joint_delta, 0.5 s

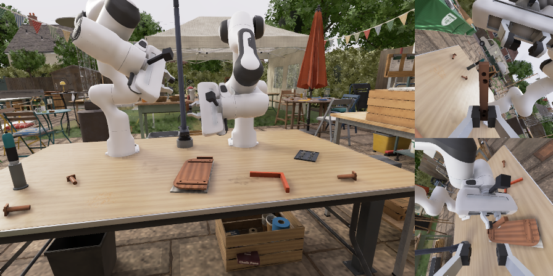R joints -1 9 17 110 58 79 -66, 562 -54 378, -32 80 -52, 73 -14 -67, 34. L joints 32 13 -14 131 105 81 95, 525 11 286, -3 -100 -3, -51 -1 86, 9. Camera 1301 -38 380, -96 13 -25, 14 99 -3

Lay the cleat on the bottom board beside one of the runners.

R460520497660826484371500 L492525502483523511501491
